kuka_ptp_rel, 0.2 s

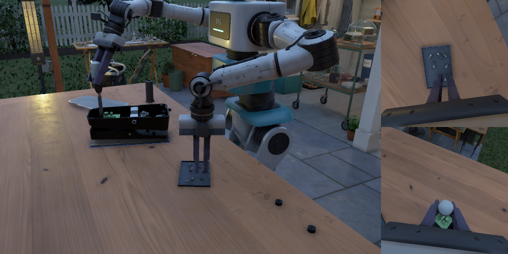R joints 102 5 -97 67 -95 66 -140, 632 56 1006, 45 21 -87, 42 -91 0, 37. L joints 80 82 -101 114 80 -71 -73, 359 407 797, 0 0 -100, -96 29 0, 14. Torso joints 345. Base. Camera 646 1205 1282, -28 -88 -38, -95 30 0

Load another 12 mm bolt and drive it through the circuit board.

R: PTP_REL {A1 -0.35, A2 -0.16, A3 -0.15, A4 -0.37, A5 -0.17, A6 -0.31, A7 -0.15}
R: GRIP(26.7)
